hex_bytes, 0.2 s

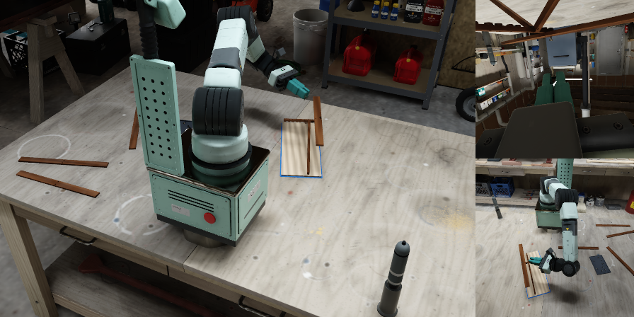R 214 811 1507, 69 27 -67, 68 8 73, 6. Camera 1003, -1 58 81, 100 1 0

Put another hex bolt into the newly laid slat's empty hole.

87A8CF9138456D38C1FFA
